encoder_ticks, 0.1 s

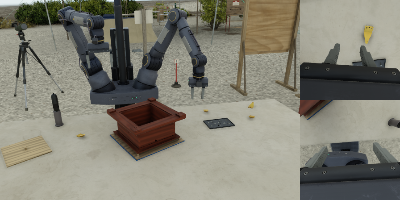R joints -21 7 10 99 -18 85 35, 356 -124 340, 0 0 -100, 0 -100 0, 110. L joints 22 18 -15 109 -17 43 -34, 354 433 106, 0 -1 -100, 18 98 -1, 49. Torso joints 480. Base. Camera 1717 -31 659, -92 12 -37, 14 99 -3
1808,2131,2164,3174,1839,3015,2444,110,2300,2255,1883,3290,1854,2533,1656,49,480,0,0,2048

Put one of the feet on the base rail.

1807,2131,2165,3174,1839,3015,2445,110,2378,2313,1886,3254,1877,2489,1563,45,480,0,0,2048
